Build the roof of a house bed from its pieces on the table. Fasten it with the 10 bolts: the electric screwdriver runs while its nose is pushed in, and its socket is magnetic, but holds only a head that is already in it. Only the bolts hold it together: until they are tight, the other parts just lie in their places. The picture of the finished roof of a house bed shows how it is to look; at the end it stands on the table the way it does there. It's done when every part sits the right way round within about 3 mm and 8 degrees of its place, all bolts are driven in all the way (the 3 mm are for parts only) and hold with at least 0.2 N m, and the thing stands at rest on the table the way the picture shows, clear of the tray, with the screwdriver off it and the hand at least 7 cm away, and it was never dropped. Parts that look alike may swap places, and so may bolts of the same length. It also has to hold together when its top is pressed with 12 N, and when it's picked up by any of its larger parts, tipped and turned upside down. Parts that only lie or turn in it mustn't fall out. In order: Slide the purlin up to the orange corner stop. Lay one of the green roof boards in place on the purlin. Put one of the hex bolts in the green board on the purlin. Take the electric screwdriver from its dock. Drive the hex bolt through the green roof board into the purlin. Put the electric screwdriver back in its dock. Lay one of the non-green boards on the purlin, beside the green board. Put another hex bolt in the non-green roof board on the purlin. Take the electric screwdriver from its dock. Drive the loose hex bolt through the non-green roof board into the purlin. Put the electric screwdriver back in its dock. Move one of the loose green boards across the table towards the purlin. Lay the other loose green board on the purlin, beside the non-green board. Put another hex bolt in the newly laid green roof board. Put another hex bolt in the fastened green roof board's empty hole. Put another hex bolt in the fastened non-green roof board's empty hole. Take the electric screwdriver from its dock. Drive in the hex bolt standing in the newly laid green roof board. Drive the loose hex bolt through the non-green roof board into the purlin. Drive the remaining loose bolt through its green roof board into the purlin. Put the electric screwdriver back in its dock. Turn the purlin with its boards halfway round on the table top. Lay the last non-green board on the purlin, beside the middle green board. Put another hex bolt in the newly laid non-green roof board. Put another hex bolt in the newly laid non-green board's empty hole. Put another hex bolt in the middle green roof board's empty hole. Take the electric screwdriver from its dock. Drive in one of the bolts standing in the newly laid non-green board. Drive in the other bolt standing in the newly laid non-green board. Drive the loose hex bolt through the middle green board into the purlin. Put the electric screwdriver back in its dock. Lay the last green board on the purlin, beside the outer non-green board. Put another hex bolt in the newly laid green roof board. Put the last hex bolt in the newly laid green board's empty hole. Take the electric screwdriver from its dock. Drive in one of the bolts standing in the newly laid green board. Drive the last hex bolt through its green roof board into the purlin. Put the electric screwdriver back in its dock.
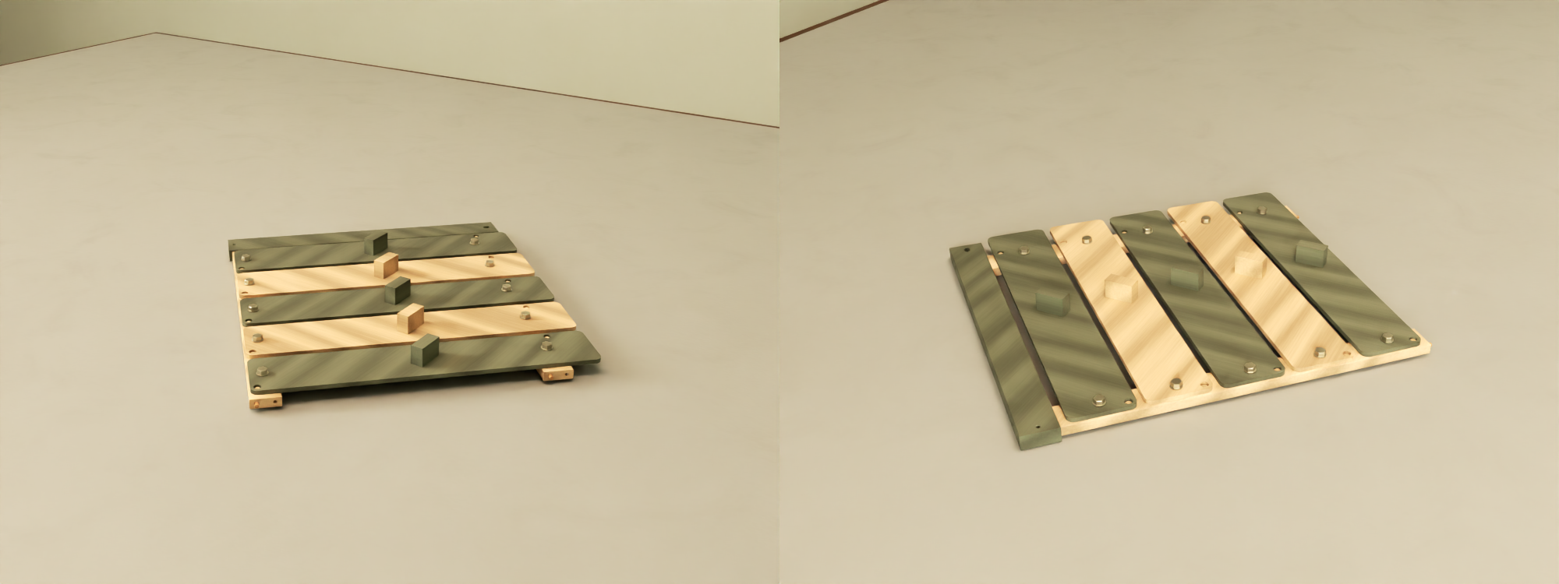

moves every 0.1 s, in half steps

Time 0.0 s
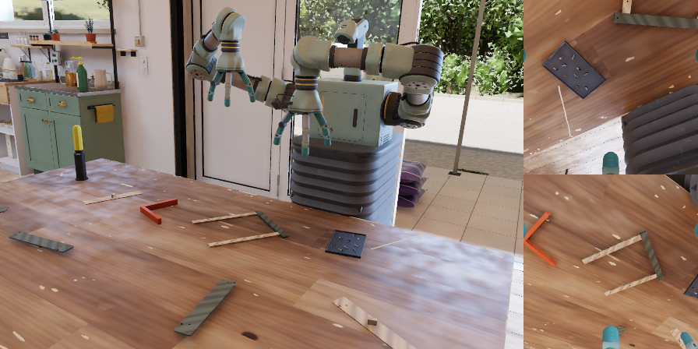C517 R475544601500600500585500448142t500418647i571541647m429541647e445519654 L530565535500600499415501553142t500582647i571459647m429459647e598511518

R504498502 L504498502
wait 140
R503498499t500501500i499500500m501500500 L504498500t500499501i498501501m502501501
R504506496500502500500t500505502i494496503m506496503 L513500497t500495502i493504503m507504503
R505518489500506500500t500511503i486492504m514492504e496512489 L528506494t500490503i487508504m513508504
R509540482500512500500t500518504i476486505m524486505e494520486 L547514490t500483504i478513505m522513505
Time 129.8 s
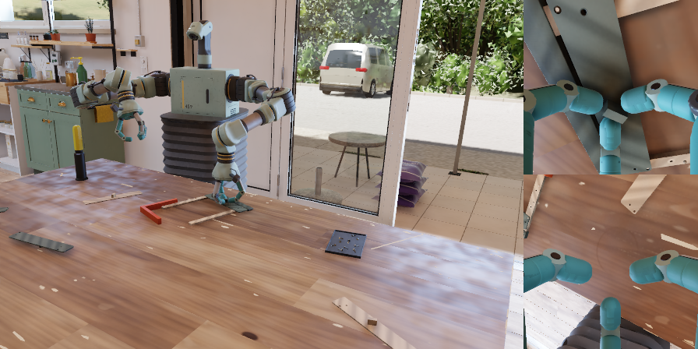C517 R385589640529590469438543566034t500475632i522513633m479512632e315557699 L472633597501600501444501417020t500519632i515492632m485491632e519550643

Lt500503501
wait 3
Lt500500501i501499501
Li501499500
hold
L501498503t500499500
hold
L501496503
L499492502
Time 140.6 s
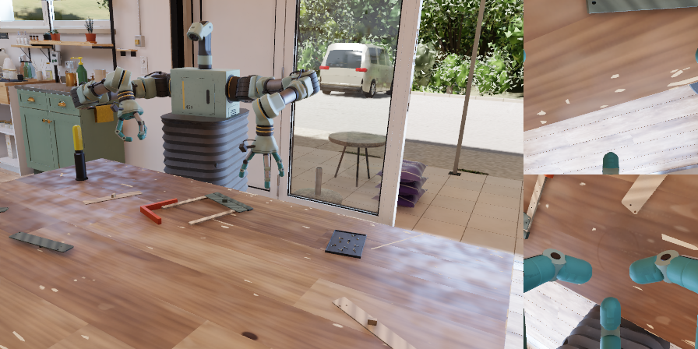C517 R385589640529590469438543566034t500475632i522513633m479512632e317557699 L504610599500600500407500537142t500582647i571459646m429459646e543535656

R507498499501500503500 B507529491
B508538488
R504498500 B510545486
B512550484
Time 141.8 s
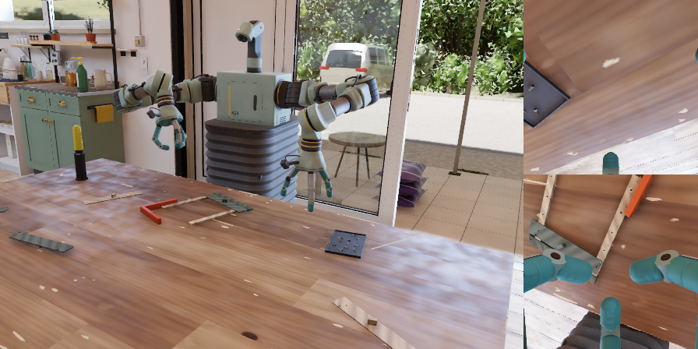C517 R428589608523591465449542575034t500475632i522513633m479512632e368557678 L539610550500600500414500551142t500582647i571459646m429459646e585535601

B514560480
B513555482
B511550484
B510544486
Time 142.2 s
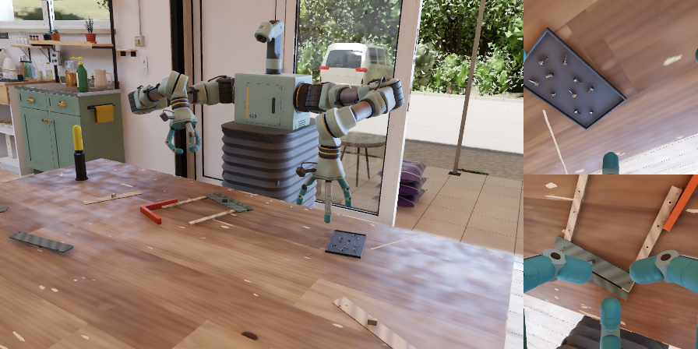C517 R441589596521591464453542578034t500475632i522513633m479512632e385557669 L549610532500600500417500556142t500582647i571459646m429459646e597535581

B509537488
B507529491
B504521494
B502512496
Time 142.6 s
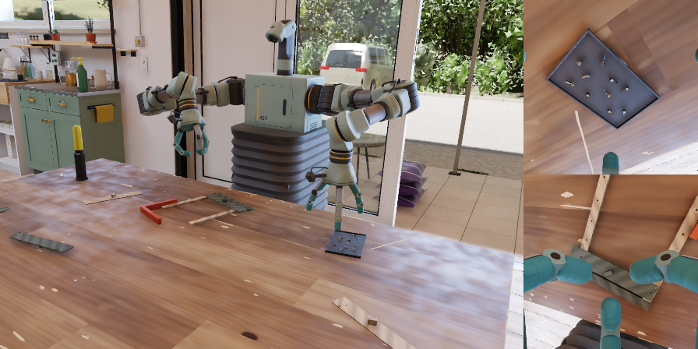C517 R447589590520591464455542579034t500475632i522513633m479512632e394557664 L554610522500600500419500558142t500582647i571459646m429459646e604535569

hold
hold
hold
hold
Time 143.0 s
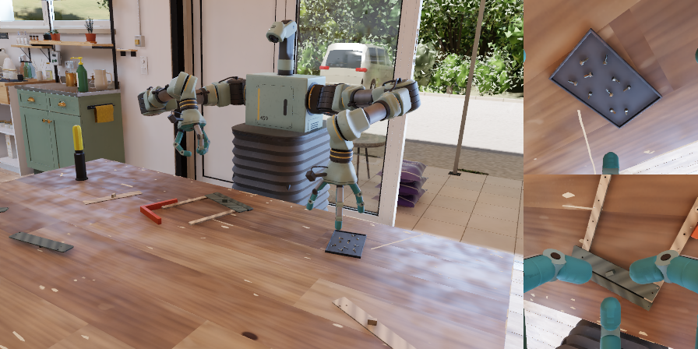C517 R448589590520591463456542579034t500475632i522513633m479512632e395557664 L554610522500600500419500559142t500582647i571459646m429459646e604535568

hold
hold
hold
hold
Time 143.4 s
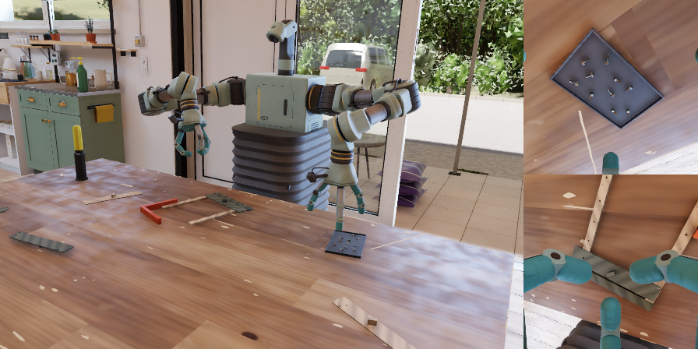C517 R448589589520591463456542579034t500475632i522513633m479512632e395557663 L554610521500600500419500558142t500582647i571459646m429459646e604535568

hold
hold
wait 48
Lt500499500i499501500m502501500
L501498503500494500500t500497501i496502502m505503502
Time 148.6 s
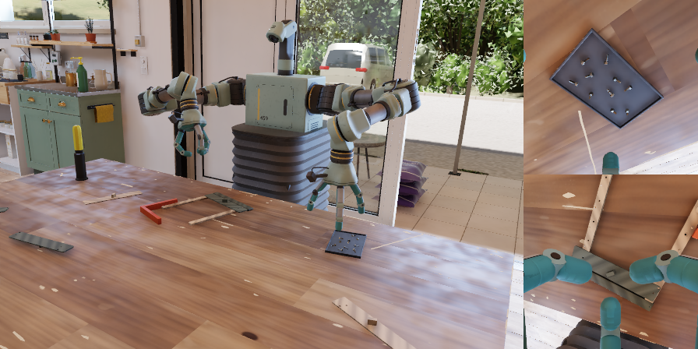C517 R448589589520591463456542579034t500475632i522513633m479512632e395557663 L554610521500600500419500559142t500582647i571459646m429459646e604535568

L501498503500482500500t500493502i490506504m510506504
L503502504500462500500t500486503i482510505m518510505
L504504504500442500500t500479504i472516505m527516505
L506508505500420500500t500484502i479512502m521512502
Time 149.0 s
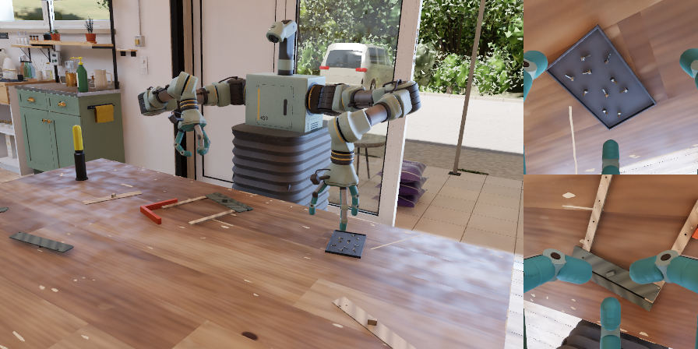C517 R448589589520591463456542579034t500475632i522513633m479512632e395557663 L555611522500600500408500540111t500567650i553469652m447469652e605536568

L505510503498404499500t500485501i480512499m520512499
L507514504499396497500t500493499i492504498m508504498
L507514504501392498500t500488497i488507495m512507495
L509514505500390500500t500483494i489507493m512506493
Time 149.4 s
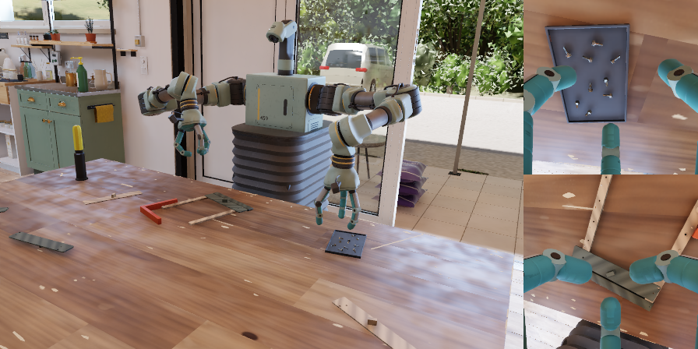C517 R448589589520591463456542579034t500475632i522513633m479512632e395557663 L556614522501600500403501476072t500552650i535480650m466480650e606539568

L509514505500390500500t500506497i508496497m492496497
L509514505498392499500t500505498i511494499m489493499
L509514505498392499500t500500499i508495500m492495500e498512499
L509514505500392500500t500490496i498501495m501501495
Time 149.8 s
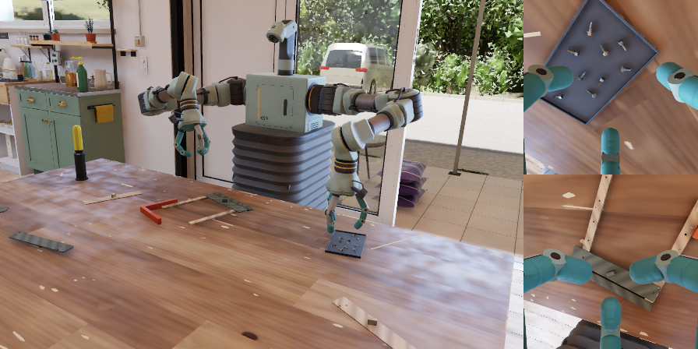C517 R448589589520591463456542579034t500475632i522513633m479512632e395557663 L557617522501600500442501418076t500549647i539478647m462477646e608542569

L510514503500392500500t500498500i494503498m506504498
L508510502500392500500t500492500i486508492m514508492
L509514505500390500500t500485498i479512488m521512488
L508514506500390500500t500484497m517510489
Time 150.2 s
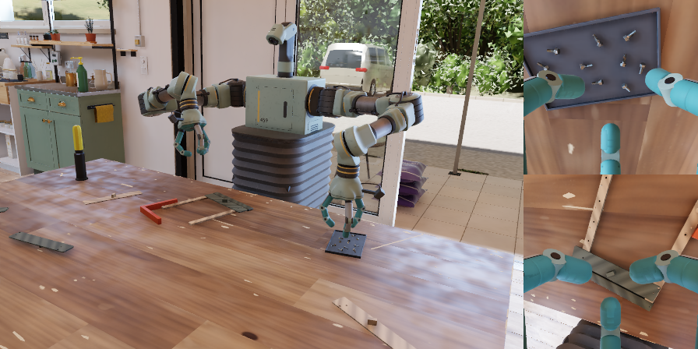C517 R448589589520591463456542579034t500475632i522513633m479512632e395558663 L559620522500600501510501400046t500537645i524486638m476486638e609545569

L509514505500392500500t500484496i486508490m514508490
L507514504501394498500t500490491i490506489m510506489
L507516504501394498500t500490483i491505490m509505490e496512498
L505518503500406500500t500497486i496502496m504503496
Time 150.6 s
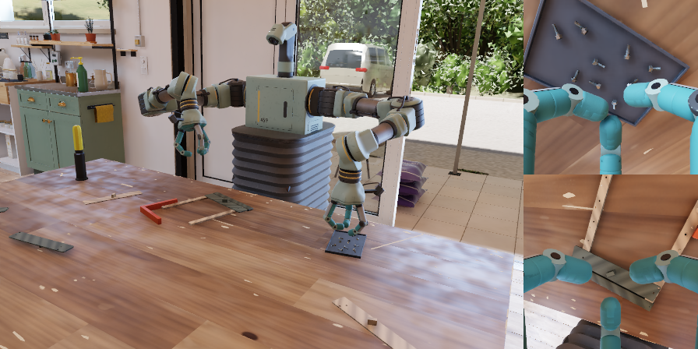C517 R448589589520591463456542579034t500475632i522513633m479512632e395558663 L560624522500600501571501430010t500520634i509495625m491495625e610548570

L505524503498422499500t500496498i507496508m493496508
L503526504498446499500t500499504i506496508m494496508
L500526504500468500500t500495501i500500502m500500502
L500520504500486500500t500490495i489506493m511506493
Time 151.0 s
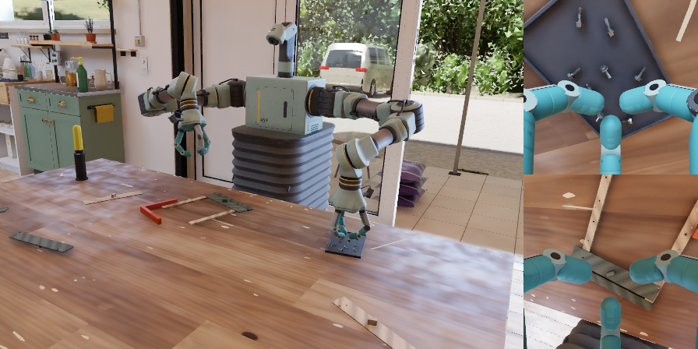C517 R448589589520591463456542579034t500475632i522513633m479512632e395558663 L561629522500600501593500463015t500516631i513493631m487493631e610550570

Lt500489494i487507491m513507491
L501502503t500503503i504497504m496498504
hold
hold
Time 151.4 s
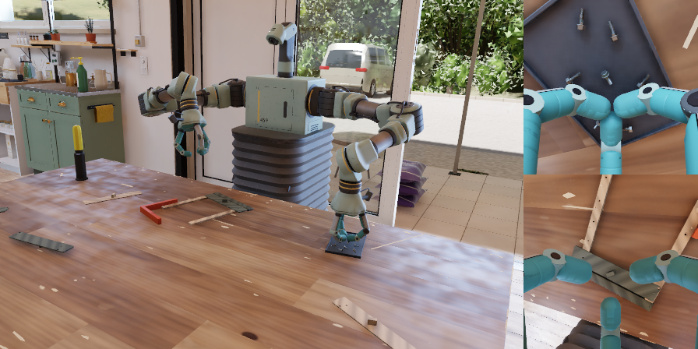C517 R448589589520591463456542579034t500475632i522513633m479512632e395558663 L561631522500600501594500465009t500513631i510494631m490495630e610551570

hold
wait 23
L500498504
L505500507
L509502509
